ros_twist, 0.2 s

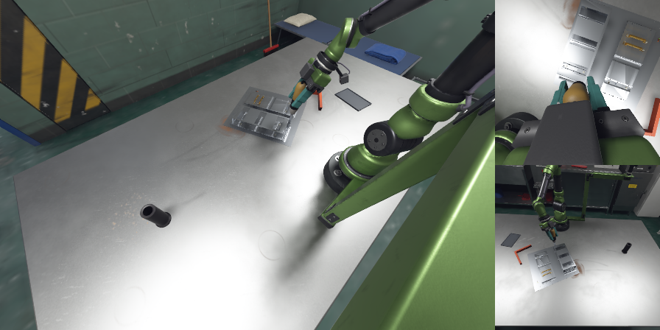R 301 -12 149, 27 35 -90, 82 -57 2, 37. Camera 31 455 531, 39 -35 -85, -66 -75 0

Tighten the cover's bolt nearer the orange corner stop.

twist: {linear: {x: 0.000, y: 0.006, z: -0.003}, angular: {x: 0.00, y: 0.00, z: 0.00}}
gripper: {position: 0.027}
